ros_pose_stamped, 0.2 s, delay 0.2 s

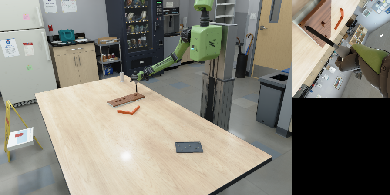R 513 -421 156, 92 -39 -6, 39 92 -3, 0, tips 35 63 103, 20 36 70, 6 36 69, -9 32 63. Base. Camera 1110 1369 778, -36 -85 -40, -91 40 -4
pose: {position: {x: 0.5128, y: -0.4213, z: 0.1557}, orientation: {x: 0.135, y: 0.714, z: -0.149, w: 0.671}}
gripper: {position: 0.0000}
thumb: {thumb_x: 0.0351, thumb_y: 0.0629, thumb_z: 0.1028}
index: {index_x: 0.0197, index_y: 0.0364, index_z: 0.0697}
middle: {middle_x: 0.0058, middle_y: 0.0356, middle_z: 0.0692}
ring: {ring_x: -0.0092, ring_y: 0.0322, ring_z: 0.0632}
base: {forward: 0.0000, left: 0.0000, turn_left: 0.000}

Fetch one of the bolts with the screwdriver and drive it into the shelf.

pose: {position: {x: 0.5131, y: -0.4238, z: 0.1545}, orientation: {x: 0.138, y: 0.713, z: -0.152, w: 0.670}}
thumb: {thumb_x: 0.0342, thumb_y: 0.0650, thumb_z: 0.1016}
index: {index_x: 0.0216, index_y: 0.0440, index_z: 0.0571}
middle: {middle_x: 0.0061, middle_y: 0.0456, middle_z: 0.0572}
ring: {ring_x: -0.0103, ring_y: 0.0432, ring_z: 0.0532}
